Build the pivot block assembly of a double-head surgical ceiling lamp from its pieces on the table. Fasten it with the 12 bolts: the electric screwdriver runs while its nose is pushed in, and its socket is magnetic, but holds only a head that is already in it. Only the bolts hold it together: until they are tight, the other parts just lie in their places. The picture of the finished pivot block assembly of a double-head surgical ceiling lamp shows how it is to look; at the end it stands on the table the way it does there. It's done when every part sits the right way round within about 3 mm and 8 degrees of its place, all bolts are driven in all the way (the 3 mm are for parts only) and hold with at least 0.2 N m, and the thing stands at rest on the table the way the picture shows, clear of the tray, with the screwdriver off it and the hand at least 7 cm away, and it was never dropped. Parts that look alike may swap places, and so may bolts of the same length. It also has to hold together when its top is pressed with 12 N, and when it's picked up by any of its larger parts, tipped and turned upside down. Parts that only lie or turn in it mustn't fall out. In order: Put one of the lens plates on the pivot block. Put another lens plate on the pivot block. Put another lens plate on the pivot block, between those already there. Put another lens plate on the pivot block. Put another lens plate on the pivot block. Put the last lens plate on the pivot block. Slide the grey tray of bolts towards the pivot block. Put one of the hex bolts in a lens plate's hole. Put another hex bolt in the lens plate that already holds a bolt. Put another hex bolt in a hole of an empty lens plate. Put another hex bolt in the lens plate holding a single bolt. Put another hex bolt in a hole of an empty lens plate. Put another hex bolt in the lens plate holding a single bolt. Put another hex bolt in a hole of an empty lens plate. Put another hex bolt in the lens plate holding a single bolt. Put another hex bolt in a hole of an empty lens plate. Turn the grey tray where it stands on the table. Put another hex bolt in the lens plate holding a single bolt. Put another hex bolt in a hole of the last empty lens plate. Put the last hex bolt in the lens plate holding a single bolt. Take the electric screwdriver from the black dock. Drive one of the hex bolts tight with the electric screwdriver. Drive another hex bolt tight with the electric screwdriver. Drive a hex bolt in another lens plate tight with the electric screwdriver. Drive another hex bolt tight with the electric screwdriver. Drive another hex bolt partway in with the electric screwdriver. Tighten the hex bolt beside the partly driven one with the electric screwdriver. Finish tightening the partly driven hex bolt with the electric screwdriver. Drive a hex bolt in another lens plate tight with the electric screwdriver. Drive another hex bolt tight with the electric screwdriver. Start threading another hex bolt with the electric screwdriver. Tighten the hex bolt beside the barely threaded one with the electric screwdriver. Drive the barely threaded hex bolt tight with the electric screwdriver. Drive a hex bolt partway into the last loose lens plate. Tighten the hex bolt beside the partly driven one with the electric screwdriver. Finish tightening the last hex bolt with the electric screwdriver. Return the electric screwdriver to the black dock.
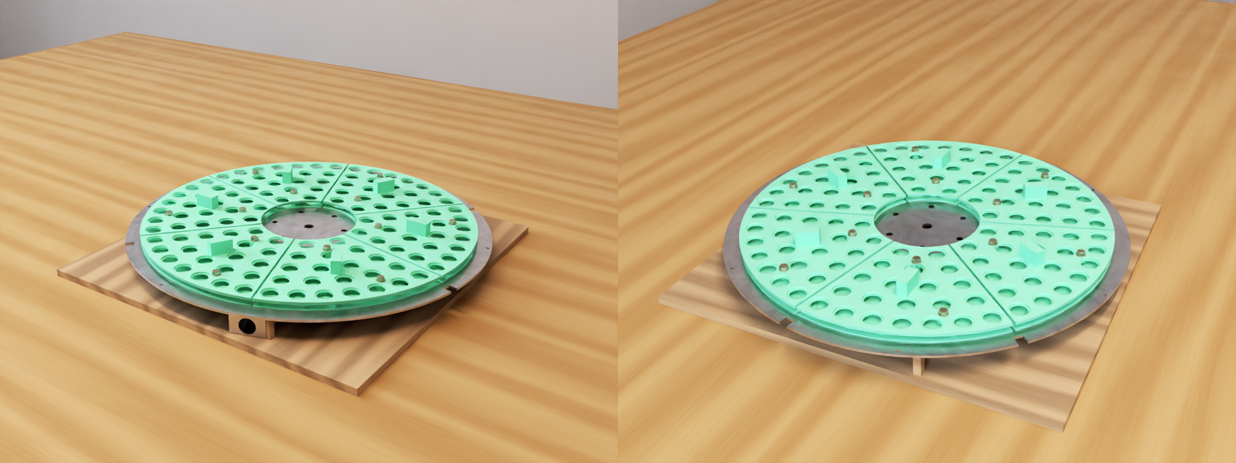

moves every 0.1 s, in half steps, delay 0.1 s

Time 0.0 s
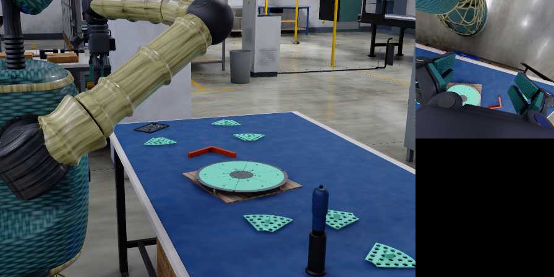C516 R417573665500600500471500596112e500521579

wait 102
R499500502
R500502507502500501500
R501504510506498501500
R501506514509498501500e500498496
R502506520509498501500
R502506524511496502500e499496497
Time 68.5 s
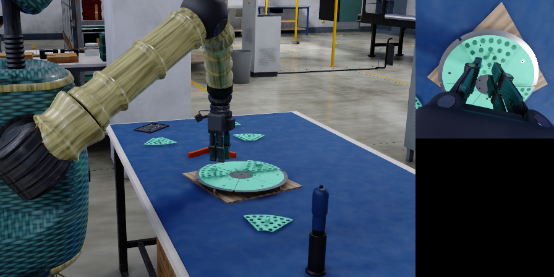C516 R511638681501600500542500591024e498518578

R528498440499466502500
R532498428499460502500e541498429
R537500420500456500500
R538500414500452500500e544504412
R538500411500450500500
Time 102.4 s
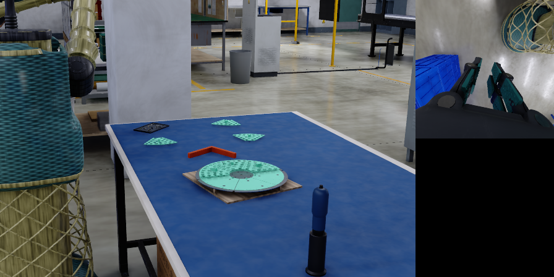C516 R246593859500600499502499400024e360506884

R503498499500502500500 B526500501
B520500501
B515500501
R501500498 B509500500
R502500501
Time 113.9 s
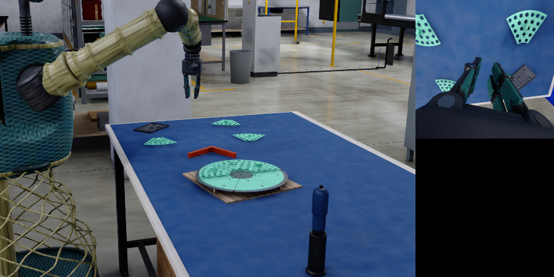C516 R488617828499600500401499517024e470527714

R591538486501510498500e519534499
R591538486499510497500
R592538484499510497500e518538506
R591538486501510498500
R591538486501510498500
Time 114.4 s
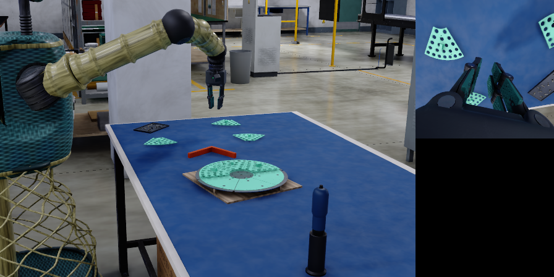C516 R513628824499600500403499526024e475538714

R586536487501508498500e515538513
R576534488501508498500
R566532490499508497500
R552528491
R537526496501504498500e509528508
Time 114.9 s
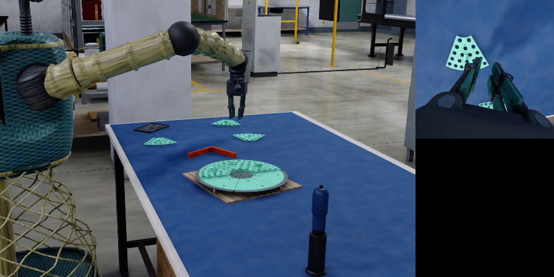C516 R533637820499600500405499532024e478546718

R525524496
R515522497
R506514501
R499512502
R497508501
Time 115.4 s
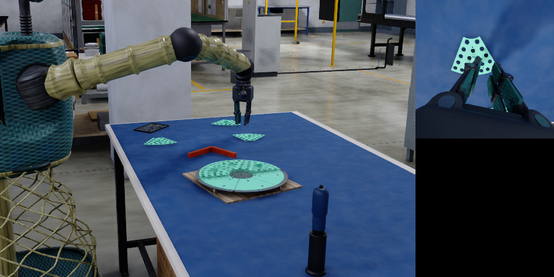C516 R537642820500600501406500533024e479551719

R500506500
R500504500
hold
hold
R499500502
R499500502
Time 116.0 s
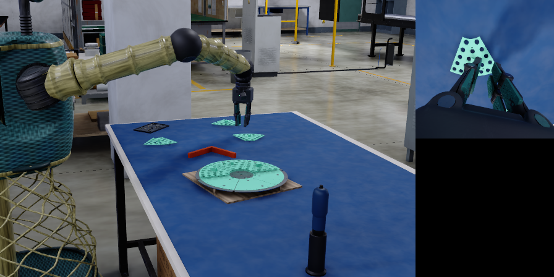C516 R536643820500600501406500533024e479551719

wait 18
R502502501
R506506501
R512512503
R519514504
R521516503
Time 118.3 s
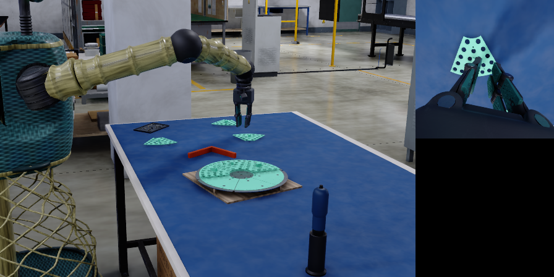C516 R538645820500600501406500533024e480553721

R521518503
R521520503e505524515
R521520503
R517518503
R512516503498500499500
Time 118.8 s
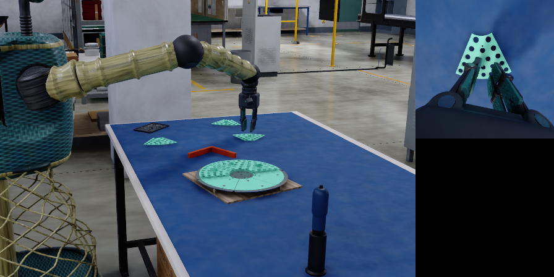C516 R544650821500600501406499533024e481558725

R506516501
R502516501
R500510500
R500506500
hold
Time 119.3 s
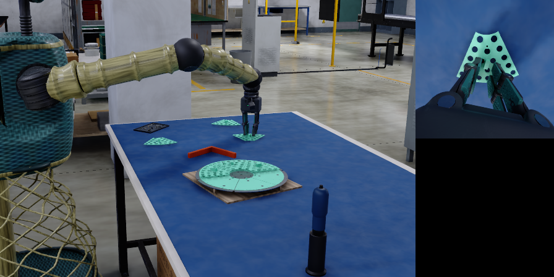C516 R546654821500600500406500533024e481560726

R500500500500500500476
hold
hold
hold
hold
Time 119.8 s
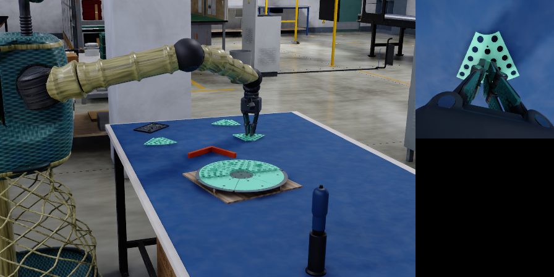C516 R546654821500600500406500533007e481560726

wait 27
R499496502
R499488502
R500476500
R498466499e499488490
R499456495
R500452488500504500500
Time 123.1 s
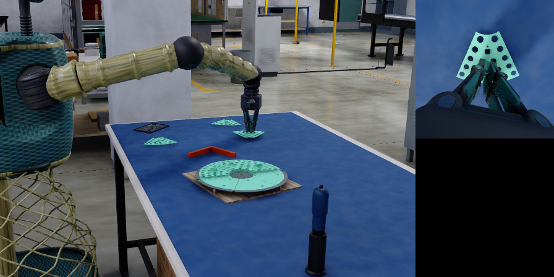C516 R546649821500600500406500533007e481557725

R501450478500508500500
R503450463500514500500
R506456446499520502500e494474450
R506464434501524503500
R508478419499528502500
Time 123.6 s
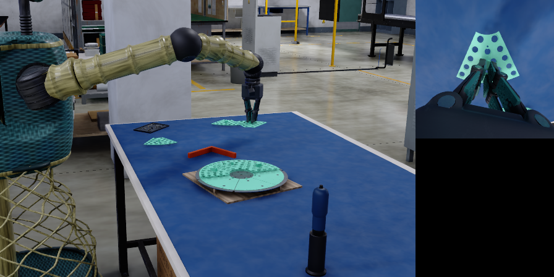C516 R547636811500600500411500545007e479549714

R507488407500532500500e490482425
R510492399500536500500
R513492394499536502500e487488419
R510490395499536502500
R507492396499536502500
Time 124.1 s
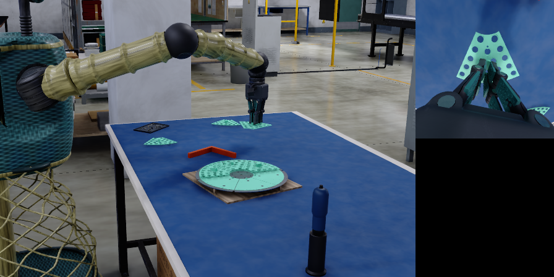C516 R549633785500600500429499570007e476544692

R505492395499536502500e481490422
R508492394500536500500
R510494390500536500500e475496423
R507494391499536502500
R505494395499536502500e473500431
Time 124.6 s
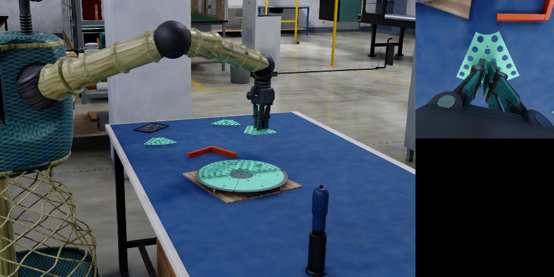C516 R552631755500600501457499590007e469542671

R504492396497536501500
R505492395497538501500e471500435
R507492396500538500500
R505494395500536500500
R504492394500536500500e468506440
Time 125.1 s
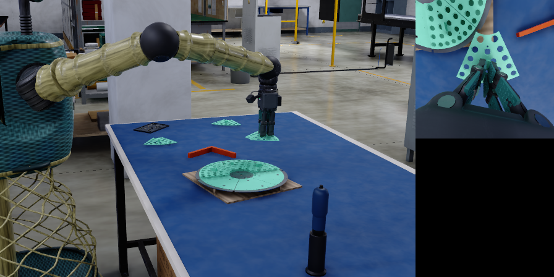C516 R553630726499600501491499600007e461542653

R504490396497536501500
R505492395497536501500e470510448
R506494397500536500500
R504494396500536500500
R505496404499534502500e473510459
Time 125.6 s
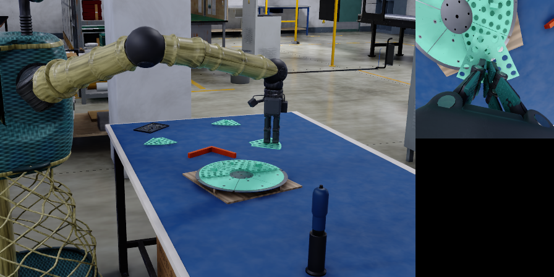C516 R555628698500600502525498597007e452545638

R502498416497530501500
R502502429498526499500
R499506442498520499500
R499508458500514500500e489514482
R502510473500510500500
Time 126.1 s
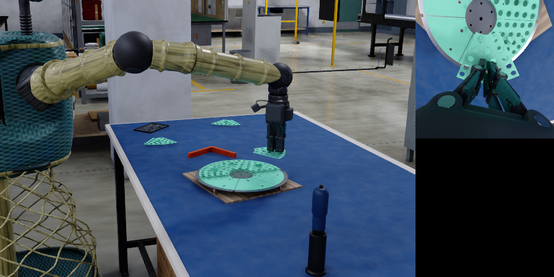C516 R556629677500600502547499588007e447548630

R500512484
R499512495
R497510501
R499508502
R500506500
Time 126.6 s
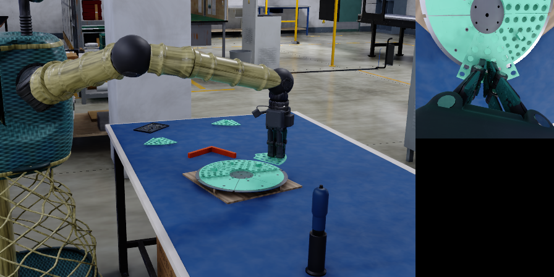C516 R556633674500600502550499587007e447549630

hold
R499500502
hold
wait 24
R499502502
R499508502
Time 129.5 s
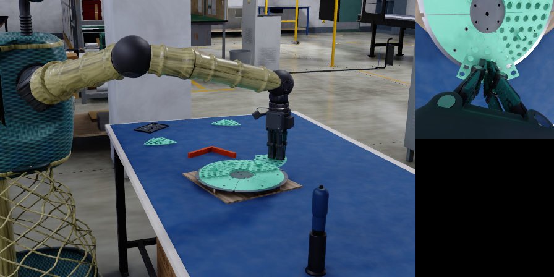C516 R556634674500600502550499587007e447549630

R496516502498502499500
R495528504
R494536506e505514499
R494538506498500499500
R496532502
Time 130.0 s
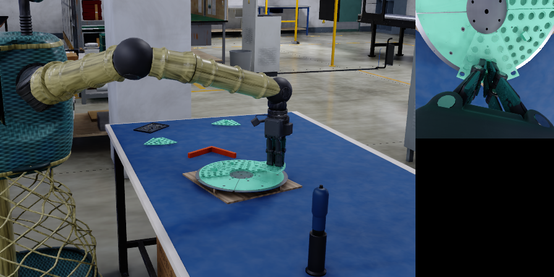C516 R555642675500600500551500586007e448551630

R496522502
R496514502
R497508501
hold
hold
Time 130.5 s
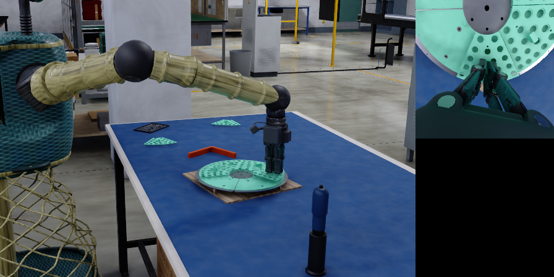C516 R555646675500600500551500586007e448552630

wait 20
R500500500
hold
R499502502
R498504503
R497506501
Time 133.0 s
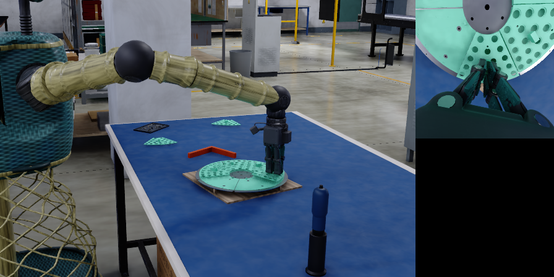C516 R555647675500600500551500586007e449553630

R499506502
R499504502
R499502502
hold
hold
hold
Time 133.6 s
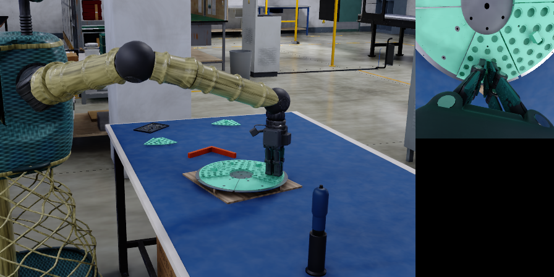C516 R554648675500600500551500586007e449553630

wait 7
R500498500500500500514
R500498500499500502513
hold
hold
R499500502500500500504
R499498502
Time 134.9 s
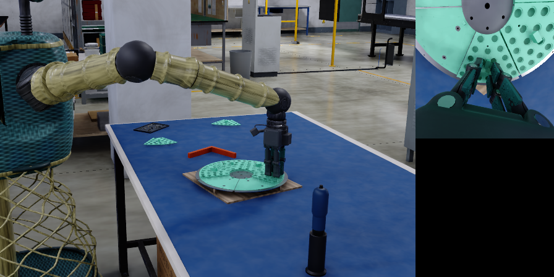C516 R555648675500600500551500586020e449553631

R499494502
R497488501
R497482501e495502493
R499474502
R499470502
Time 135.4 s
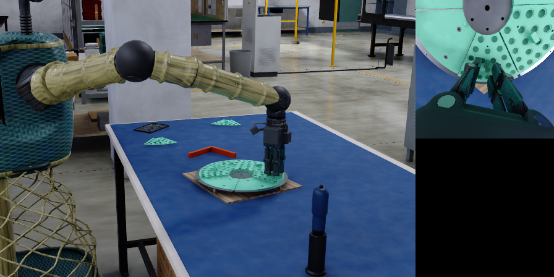C516 R554645675500600500551500586024e448553630

R499470502
R499474502
R499482502
R499488502
R499492502
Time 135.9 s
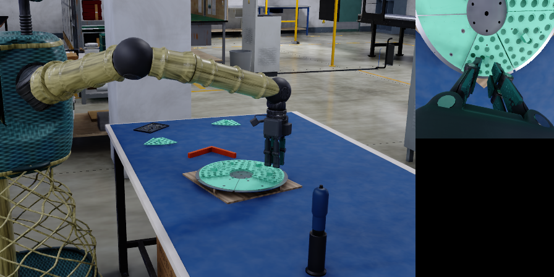C516 R554639675500600500551500586024e447550630

hold
hold
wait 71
R500496500
hold
R498496503
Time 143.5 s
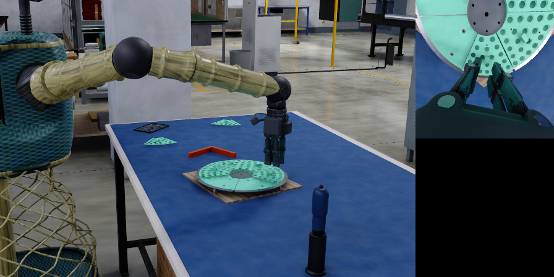C516 R555639675499600500551500586024e447550630

R496496514500498500500
R495494525501494498500
R494494538499490497500
R492496553498488499500e512494516
R489498572499484502500
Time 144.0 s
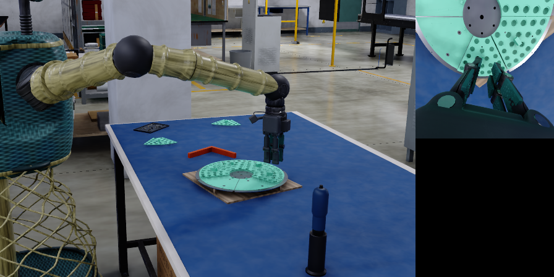C516 R554638681501600500546500589024e449549632

R488498585500482500500
R486496596500480500500e522486538
R483496606500476500500
R484500608502474501500
R484500608502476501500e529488549
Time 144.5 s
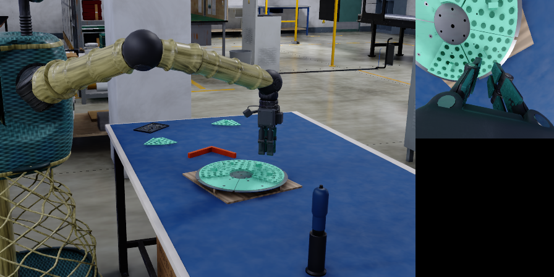C516 R550638706500600499528501596024e455544643

R482500607500476500500
R482500607501476498500e529490554
R484498608503476499500
R483498606502476501500e529494558
R483498606500474500500
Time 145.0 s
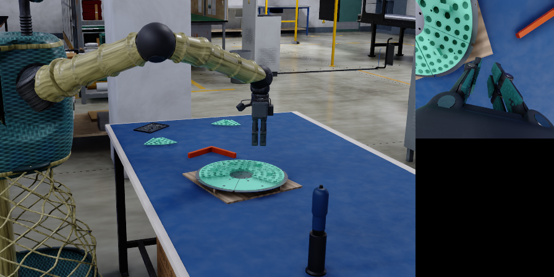C516 R546638735500600500506500600024e463541659

R483500606500474500500e527496562
R482498607502476501500
R480500606502476501500e524498567
R482498607501476498500
R484500608501476498500e522502573
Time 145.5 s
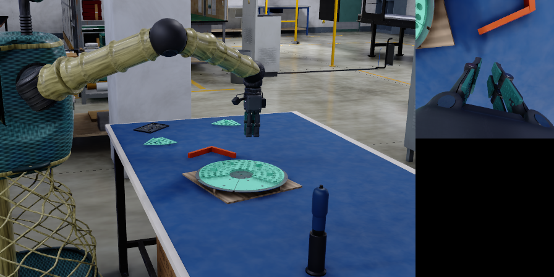C516 R541638764500600500482500598024e470540678

R484496611501476498500
R484498608502476501500e520506577
R482498607502476501500
R480500606500476500500e515510578
R479500608501474498500
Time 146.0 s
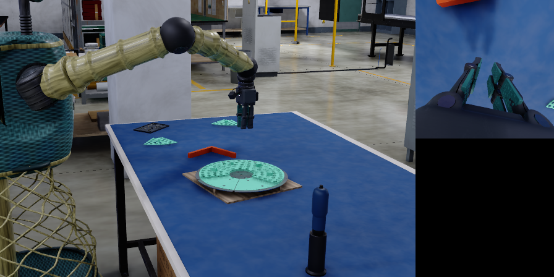C516 R536637793500600500460500592024e476541700

R480500606501474498500
R480498606500476500500e508514583
R479500608500476500500
R482502607503476499500
R480502606503476499500e499522585
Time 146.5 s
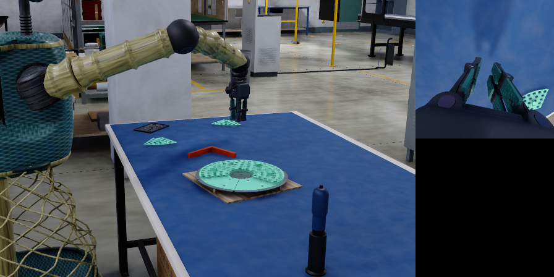C516 R531638822500600500440500580024e477545723

R481498605501476498500
R483500606500476500500e494526591
R482498607501476498500
R480500606501476498500e486530591
R480500606501476498500
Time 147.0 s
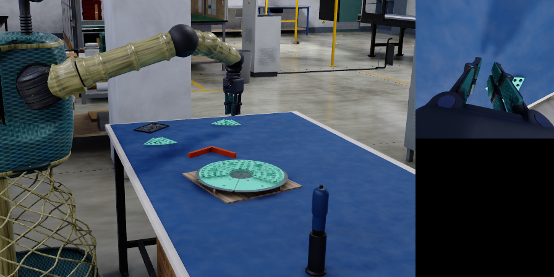C516 R526638851500600500423500564024e475552749

R480504602500476500500
R482506596501478498500e475534587
R485510582501480498500
R488516565501484498500
R491520552501488498500
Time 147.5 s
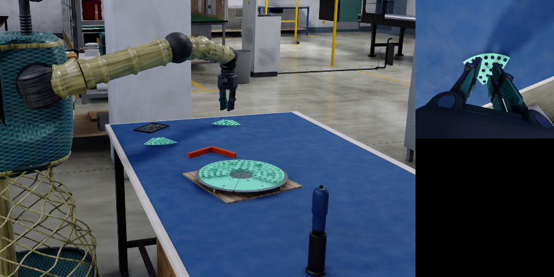C516 R522639876499600500412499547024e468561772

R493522535501492498500
R495524520
R498524508
R502520501
R501514498
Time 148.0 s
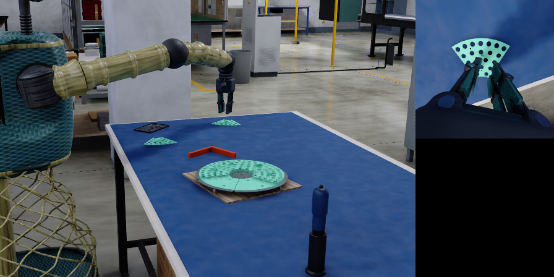C516 R520645883500600500410500543024e466566778

R501510498500498500500
R500506500
hold
hold
hold
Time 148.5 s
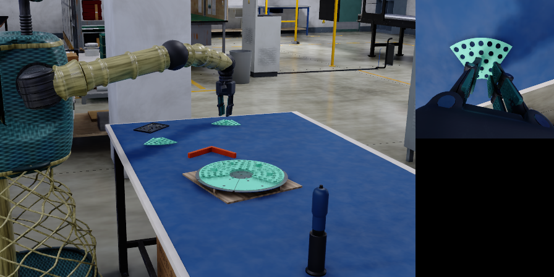C516 R520647883500600500409500542024e466567778

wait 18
R500500500
R503504499
R504508498500502500500
R508512498e504516498
R510516499
R510518499502502501500
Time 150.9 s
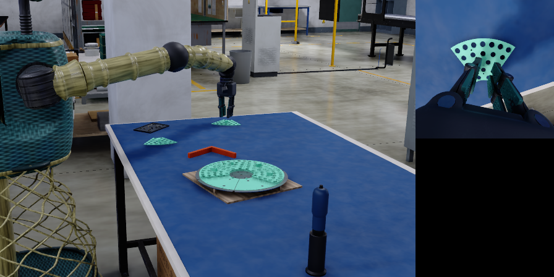C516 R522650883500600500410500543024e466570778

R507518500
R504514498
R500514500
R500508500
R500504500
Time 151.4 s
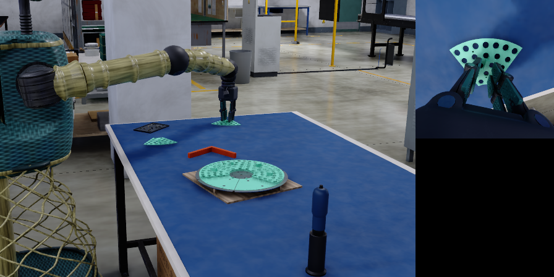C516 R523654883499600501410499544024e466573779

R500500500
R500500500500500500476
hold
hold
hold
hold
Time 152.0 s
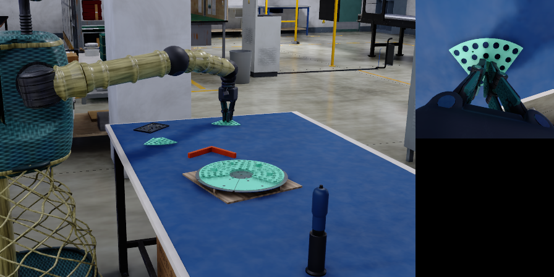C516 R523654883499600501410499544007e466573779

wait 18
R500492500
R500482500
R498468499
R499458497
R499452490
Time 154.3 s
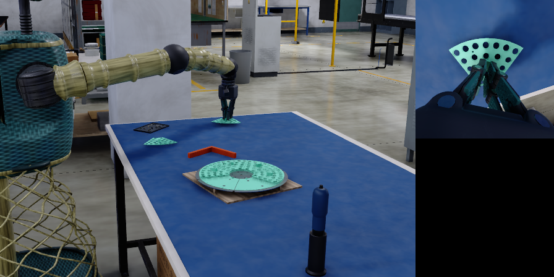C516 R523650882500600501410499544007e466569778

R500450479500498500500e508468474
R502450464
R503454451500498500500
R503464435499496502500e525458429
R504478421499494502500
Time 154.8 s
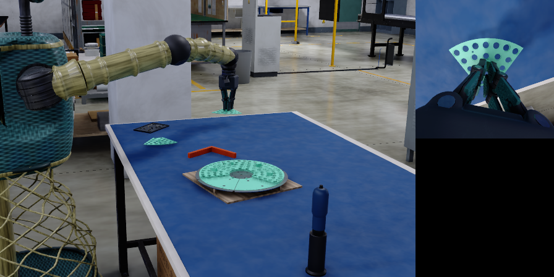C516 R523637873500600501409500542007e470558765

R507490407499494502500e528468403
R503494398499494502500
R504498394499494502500e522474395
R506498393499494502500
R506502393499494502500e515484398
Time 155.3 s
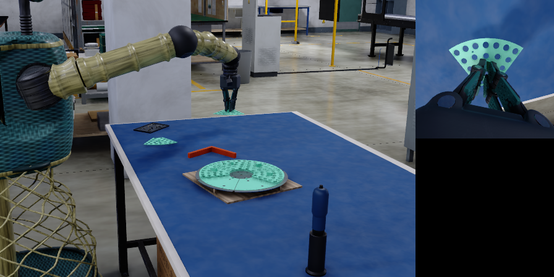C516 R525635847500600501407500537007e477549737

R506500393499494502500
R505500392499494502500e505488399
R506500393497494501500
R508500394497494501500e498492404
R508500394499494502500
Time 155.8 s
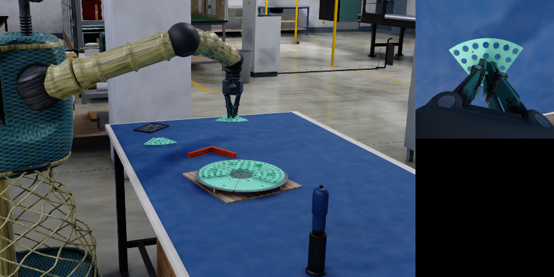C516 R526635818500600501405500532007e478545710

R506500393499494502500e491496404
R504500396500494500500
R504500396498494499500e485502406
R505498395497494501500
R506500393499494502500
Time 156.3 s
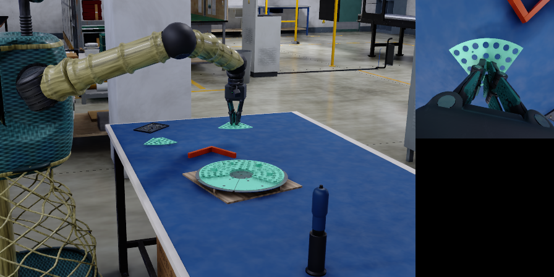C516 R528635790501600501403500526007e474545684

R505498395499494502500e476506410
R505498395499494502500
R505500395498494499500e471512414
R504500396498494499500
R505498395499494502500
